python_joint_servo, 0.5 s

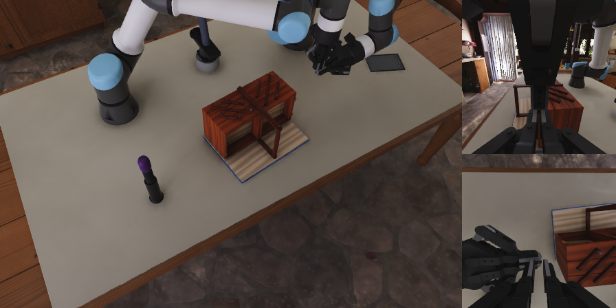R joints 48 31 62 93 90 48, 436 198 267, 0 -1 -100, 0 -100 1, 13. L joints -27 2 125 53 27 15, 436 219 228, 0 -99 -13, -100 0 1, 2. Camera 1093 -509 1119, -48 27 -83, 49 87 0
right.servo_j([0.838, 0.537, 1.088, 1.628, 1.568, 0.836])
right.gripper.move(0.013)
left.servo_j([-0.467, 0.028, 2.183, 0.928, 0.476, 0.258])
left.gripper.move(0.002)

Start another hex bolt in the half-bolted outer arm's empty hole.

right.servo_j([0.838, 0.536, 1.095, 1.636, 1.569, 0.836])
right.gripper.move(0.000)
left.servo_j([-0.467, 0.028, 2.183, 0.930, 0.476, 0.260])
left.gripper.move(0.003)
